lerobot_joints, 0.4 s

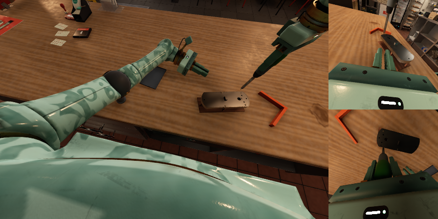R joints 132 46 -117 99 139 -98 36, 527 -259 216, 0 1 -100, -65 76 1, 35. L joints 65 1 -44 42 140 -92 116, 569 -89 93, -25 -95 -20, -97 25 0, 9. Torso joints 235. Base. Camera 170 13 486, 40 9 -91, 23 -97 0
{"right_j1.pos": 131.7, "right_j2.pos": 46.3, "right_j3.pos": -117.4, "right_j4.pos": 98.8, "right_j5.pos": 139.1, "right_j6.pos": -97.9, "right_j7.pos": 35.8, "right_grip.pos": 32, "left_j1.pos": 65.2, "left_j2.pos": 0.6, "left_j3.pos": -43.9, "left_j4.pos": 42.2, "left_j5.pos": 140.2, "left_j6.pos": -91.7, "left_j7.pos": 115.9, "left_grip.pos": 8, "t1.pos": 235.0, "forward.pos": 0.0, "left.pos": 0.0, "turn_left.pos": 0.0}

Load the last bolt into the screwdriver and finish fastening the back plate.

{"right_j1.pos": 131.1, "right_j2.pos": 48.3, "right_j3.pos": -118.6, "right_j4.pos": 100.4, "right_j5.pos": 136.5, "right_j6.pos": -96.5, "right_j7.pos": 38.3, "right_grip.pos": 23, "left_j1.pos": 65.2, "left_j2.pos": 0.7, "left_j3.pos": -43.9, "left_j4.pos": 42.2, "left_j5.pos": 140.2, "left_j6.pos": -91.6, "left_j7.pos": 115.9, "left_grip.pos": 9, "t1.pos": 235.1, "forward.pos": 0.0, "left.pos": 0.2, "turn_left.pos": 0.0}
